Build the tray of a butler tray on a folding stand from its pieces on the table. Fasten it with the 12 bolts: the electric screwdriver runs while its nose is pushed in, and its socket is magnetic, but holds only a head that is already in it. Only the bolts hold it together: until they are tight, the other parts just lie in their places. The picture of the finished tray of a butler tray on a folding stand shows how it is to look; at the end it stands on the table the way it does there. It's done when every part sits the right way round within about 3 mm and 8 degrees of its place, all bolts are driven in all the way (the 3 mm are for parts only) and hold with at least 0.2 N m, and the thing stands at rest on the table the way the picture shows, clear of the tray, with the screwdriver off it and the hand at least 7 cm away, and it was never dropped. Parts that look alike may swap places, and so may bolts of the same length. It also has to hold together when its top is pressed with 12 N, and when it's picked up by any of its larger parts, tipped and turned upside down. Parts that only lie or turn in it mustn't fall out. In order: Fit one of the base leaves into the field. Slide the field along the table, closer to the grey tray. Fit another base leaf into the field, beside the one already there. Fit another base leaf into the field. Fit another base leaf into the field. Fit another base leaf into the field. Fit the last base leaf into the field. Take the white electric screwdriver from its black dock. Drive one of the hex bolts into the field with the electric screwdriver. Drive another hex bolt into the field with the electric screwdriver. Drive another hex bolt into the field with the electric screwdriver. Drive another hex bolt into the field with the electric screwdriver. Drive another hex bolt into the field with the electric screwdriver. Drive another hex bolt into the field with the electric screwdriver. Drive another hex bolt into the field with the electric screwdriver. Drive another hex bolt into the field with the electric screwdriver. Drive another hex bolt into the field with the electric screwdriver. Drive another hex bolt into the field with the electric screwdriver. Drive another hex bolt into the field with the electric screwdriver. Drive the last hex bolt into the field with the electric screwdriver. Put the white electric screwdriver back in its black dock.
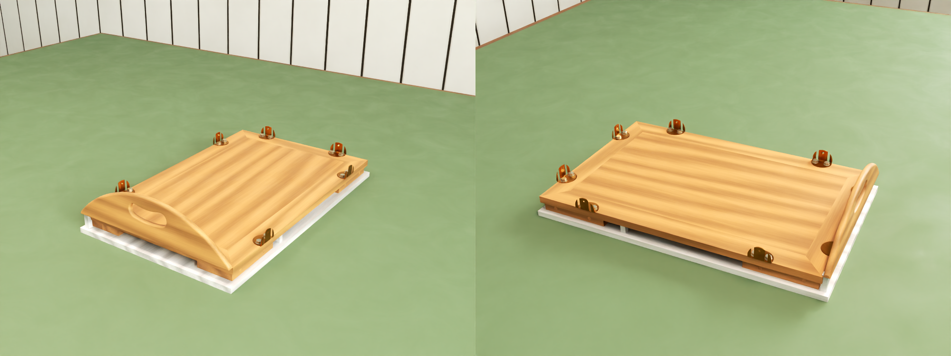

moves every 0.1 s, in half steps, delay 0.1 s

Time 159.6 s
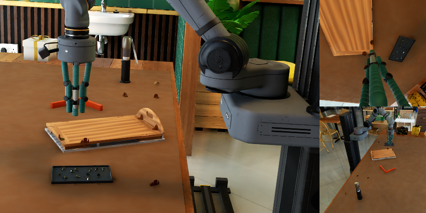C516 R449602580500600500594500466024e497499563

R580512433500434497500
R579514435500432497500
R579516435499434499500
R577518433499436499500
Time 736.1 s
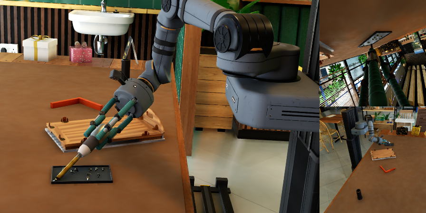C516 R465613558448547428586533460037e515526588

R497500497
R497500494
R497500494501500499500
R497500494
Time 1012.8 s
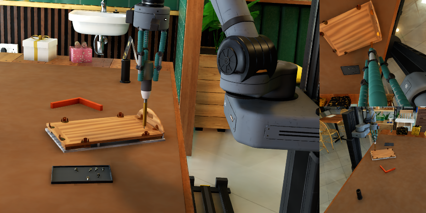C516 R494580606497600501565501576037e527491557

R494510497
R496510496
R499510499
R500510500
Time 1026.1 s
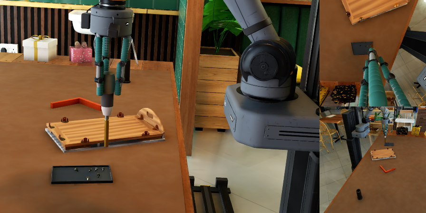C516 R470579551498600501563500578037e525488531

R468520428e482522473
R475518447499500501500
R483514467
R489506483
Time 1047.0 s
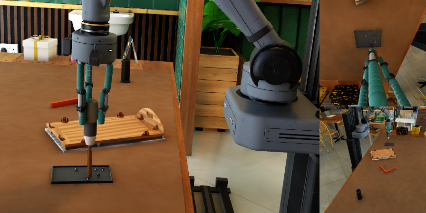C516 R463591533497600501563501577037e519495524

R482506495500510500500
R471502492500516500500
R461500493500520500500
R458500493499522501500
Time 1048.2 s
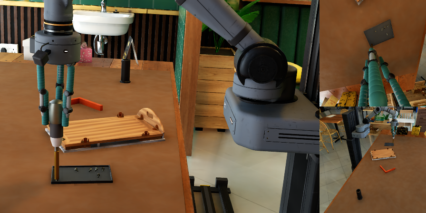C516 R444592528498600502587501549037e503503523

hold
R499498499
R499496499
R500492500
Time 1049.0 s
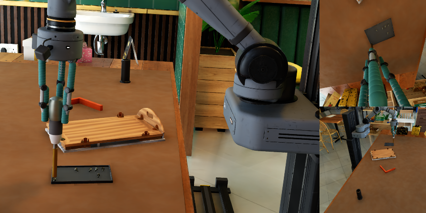C516 R444590529494600498587506549037e505502524

R530500541474506516500
R534506542473506518500e549492550
R533512543471506516500
R533516543471508516500
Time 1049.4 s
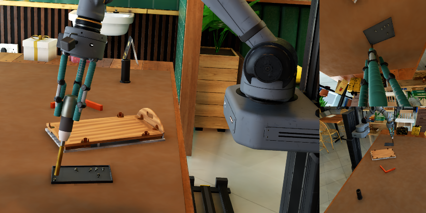C516 R451591538481596478587527541037e515498533

R530520543471508516500
R528522542471506516500
R527524540470506517500
R524526540470506517500
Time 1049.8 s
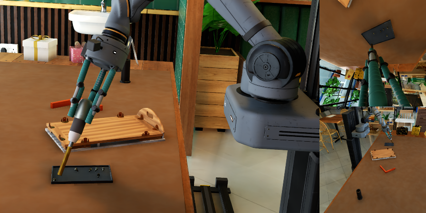C516 R457596547468585459584546529037e521500546

R526530539468506516500e493532575
R526532536468506516500e485532583
R520534533468504516500e483544590
R520536530470504515500
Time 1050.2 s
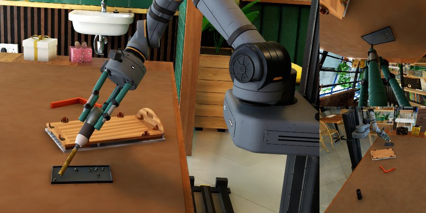C516 R462602555455569443578561512037e521508562

R522536526468504513500e490566592
R521530522473504512500
R514524517481502509500
R510516510487502507500
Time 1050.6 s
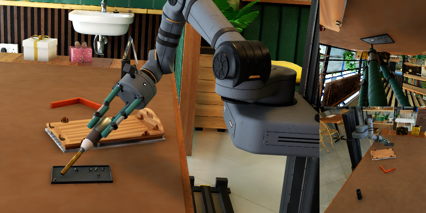C516 R466610560447550431572569496037e519521582

hold
hold
hold
hold
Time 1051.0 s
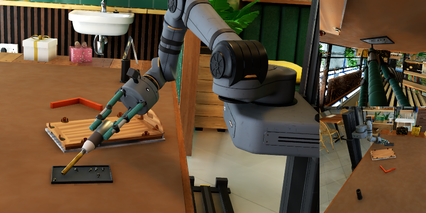C516 R467611561446546430570571493037e519526586

R501500501
hold
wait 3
R500498500499498501500
hold
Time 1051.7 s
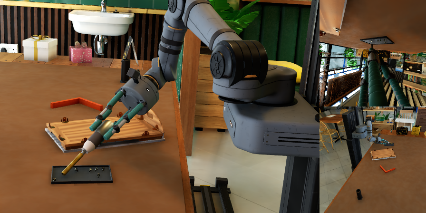C516 R467611561446547430571571493037e519526586

hold
hold
hold
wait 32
R496500501497498497500
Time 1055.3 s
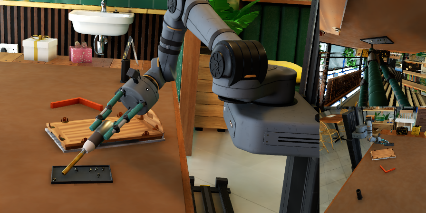C516 R467611561447546429570571493037e519527586

R486500502496496493500
R472502505493490487500
R459502506489486483500
R459502506491488484500
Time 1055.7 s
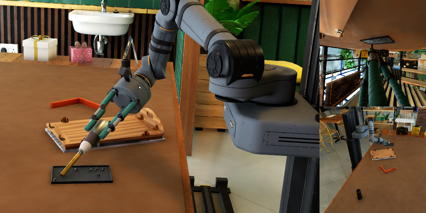C516 R463612562455547424576565495037e514528587

R470504503492494488500
R484504498495498494500
R493506496
R497504497
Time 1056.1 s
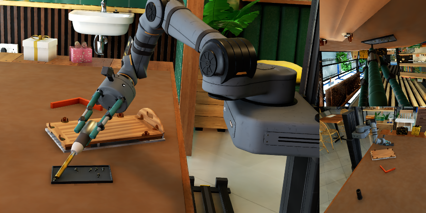C516 R457613562463547420581558496037e505533589

hold
hold
R500500500
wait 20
R500500494
R499498490
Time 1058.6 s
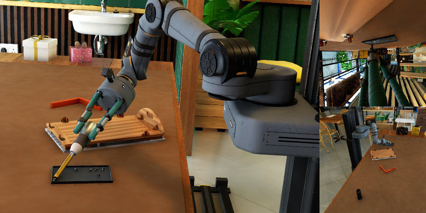C516 R457613562462546420581559495037e505534590

hold
R499498496
R499498496
R499498496500500497500
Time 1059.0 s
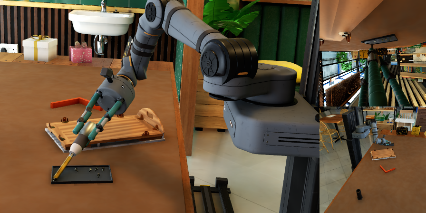C516 R457613560462546420581559495037e505533588

R500498497497504491500
R500500497493508484500
R500500497491510481500
R500500497493508484500
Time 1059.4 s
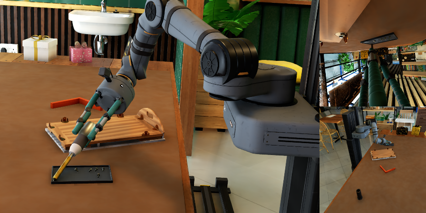C516 R457613560462547420584553491037e504532588

R501498499500500500500
R503500497505492514500
R502500496508488520500
R502500496509486522500
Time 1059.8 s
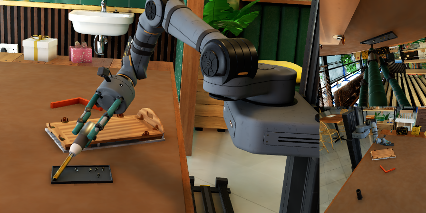C516 R457613560462547420585552490037e505532588

R500500497511486523500
R500500497508488517500
R500500497500496500500
R500500497495504489500
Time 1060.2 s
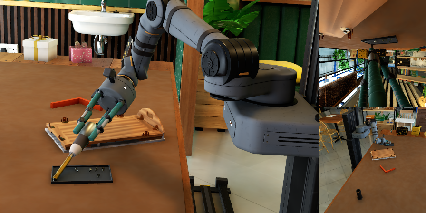C516 R457613560461546420576565501037e505532588

R503496500
R503492506
R502492514
R505494523
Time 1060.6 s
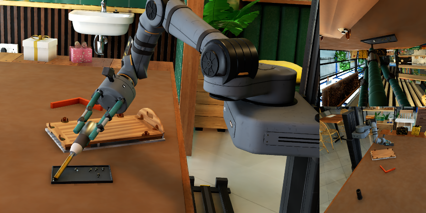C516 R457612560462547420579561498037e505532588

R510496529497500500500e507510516
R513498529
R508498517
hold
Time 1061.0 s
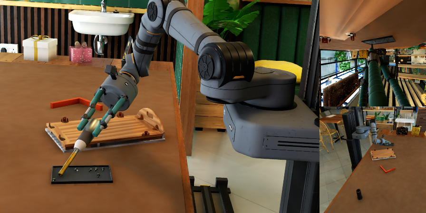C516 R459612566463547420580561498037e506533591

hold
hold
hold
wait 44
R499494499503500500500
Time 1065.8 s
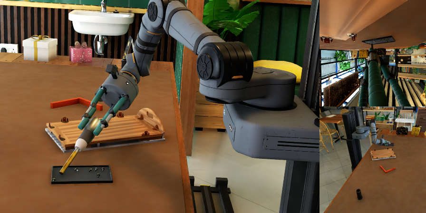C516 R459612566463546420579561498037e506533592

R497484497506500500500
R496472490511498500500
R495460486518496499500
R489450480526494498500
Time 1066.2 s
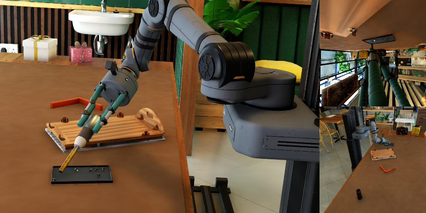C516 R459609565463550422579561501037e507529588

R487444474530492497500
R485446467533490497500
R486452464533490497500
R487458463531490495500
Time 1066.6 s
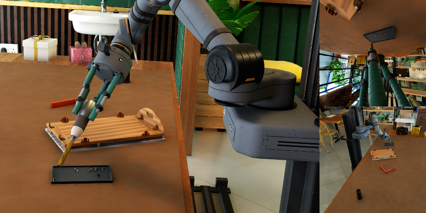C516 R456598560468568434580556519037e509513572

R487460466531488495500
R484464466531488495500
R486468464533488494500
R486474461533488494500
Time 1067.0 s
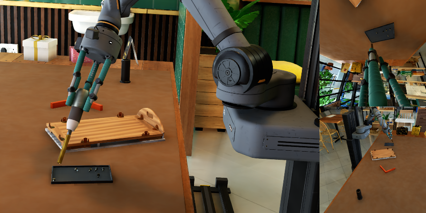C516 R453589552476584451580546539037e511502554

R481478460533488494500
R480484458531486492500
R480488456531486492500
R480492453530486491500
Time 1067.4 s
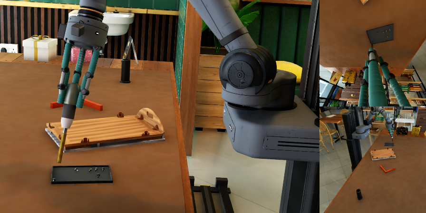C516 R449585544485595472578529556037e511499540

R480494453530486491500
R480498458526484492500
R483500464520482495500
R488498476516484496500
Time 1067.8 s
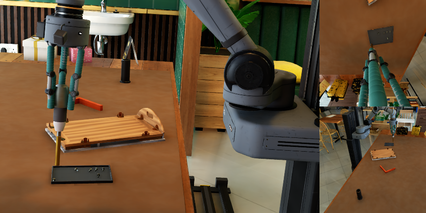C516 R445584534494600493572509569037e507500529

R492496486509488497500
R495496494503492500500
R497498500500496500500
hold
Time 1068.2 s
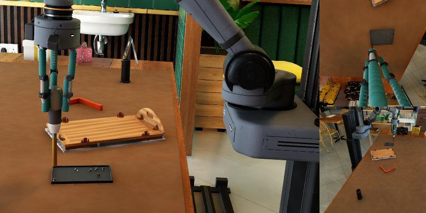C516 R443584530497600501565502576037e504501525

hold
hold
R501498501501500499500
hold
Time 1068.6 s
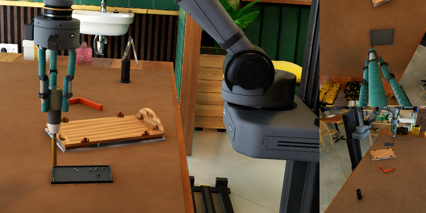C516 R443584530497600501565502576037e503501525

hold
hold
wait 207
R500506497
R499516493
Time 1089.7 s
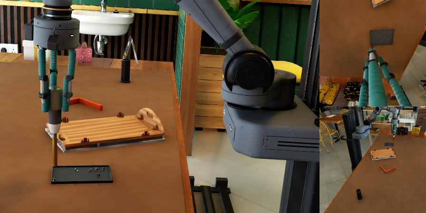C516 R443584530497600501565501576037e503502525

R499524490
R498528489
R499524493
R500516497e502512496
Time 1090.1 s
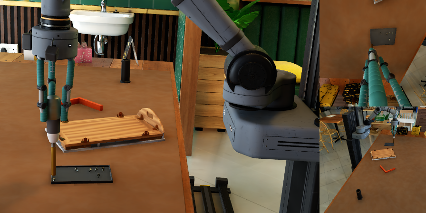C516 R442590528498600501565501576037e502503524

R500508500
R500504500
R500504500
hold
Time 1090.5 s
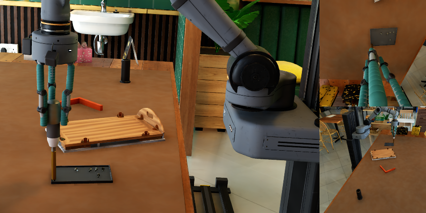C516 R442592528498600501565501576037e502505523

hold
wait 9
R500502500500510500500
R501502499501524501500
R504502502501544501500
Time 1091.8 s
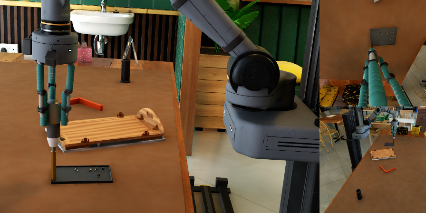C516 R442592528498600501567501574037e502505523

R507502502499562501500
R507502502500566500500
R504502499500558500500
R503500497500540500500
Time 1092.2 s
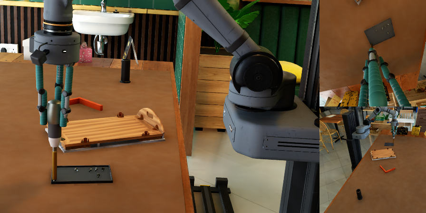C516 R443592528497600502591502542037e503506523

R500500497499520499500
R499500496
R499498496
R499496496500500500500
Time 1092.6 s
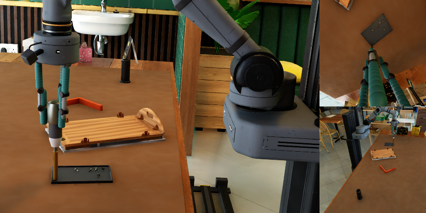C516 R444592528498600503597501523037e503506522

R499494499
R500490503496500501500
R504486510493500504500
R512488522487500509500
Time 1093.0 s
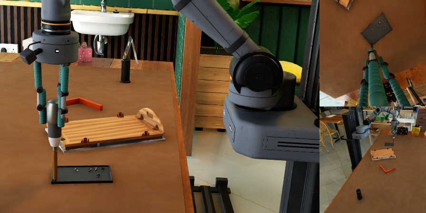C516 R443591527498600502597501523037e503506522

R522494532480498514500
R528500542477498516500
R531506545474498519500
R530512543474498519500e545496548
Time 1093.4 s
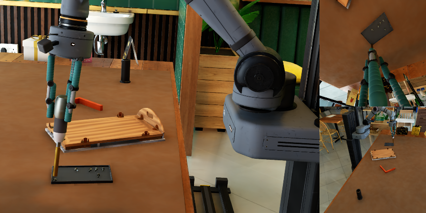C516 R447590534488599489596514523037e511501529

R530514543473498518500
R531516542474498519500
R530520541472500520500
R528522539472500520500
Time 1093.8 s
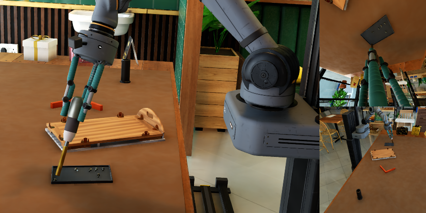C516 R454593543474591468592533520037e520501540

R526522539472498520500
R526524536472498520500
R526528536472498520500e495536576
R526534533472498520500e486540584
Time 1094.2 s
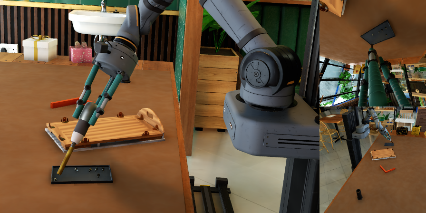C516 R460599551461577450586551511037e523507555

R523536530472498520500e484550591
R523540528472498520500e484558594
R522540526474498519500
R515530522481500515500
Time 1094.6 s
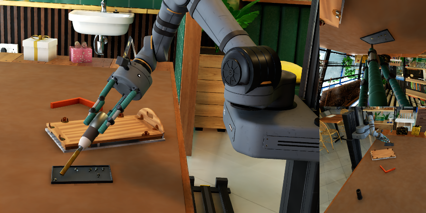C516 R465607558451558435576565500037e520518574

R511518514488500511500
R507508507494500505500
hold
hold
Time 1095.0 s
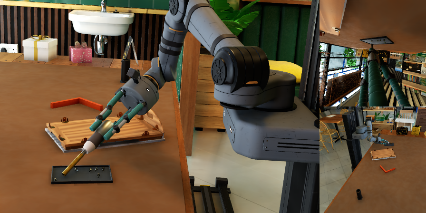C516 R467611561446546429570571493037e520528585

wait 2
R500500500
hold
R500498500499500501500
hold
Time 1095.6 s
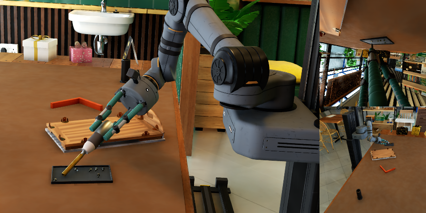C516 R467612561447547429571571493037e520528584

hold
hold
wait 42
R493500501495500494500
R482500501488500481500
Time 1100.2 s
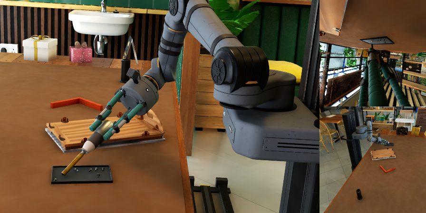C516 R467612561446546429570571493037e520528585

R475502499484500474500
R472500499484502474500
R480502497488502484500
R492504494495502494500
